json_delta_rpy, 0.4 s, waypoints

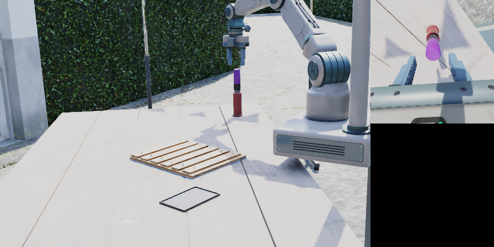R 590 -380 242, 0 0 -100, -99 10 0, 56. Base. Camera -453 1706 574, 52 -82 -25, -85 -53 -4

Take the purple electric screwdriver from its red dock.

{"arm": {"position": {"x": -1.4, "y": 1.7, "z": -16.2}, "rotation": {"roll": -0.1, "pitch": -0.1, "yaw": 0.0}}}
